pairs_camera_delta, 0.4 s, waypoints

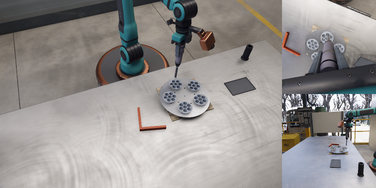R 193 -206 1204, 1 70 71, 60 -57 56, 32. Base. Camera 1046, 0 -63 -78

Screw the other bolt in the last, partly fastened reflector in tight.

position x=-3 y=+10 z=+5 rotation rx=+3.6 ry=+1.5 rz=-1.2 grip=-32 | base forward=+0 left=+0 turn_left=+0.0
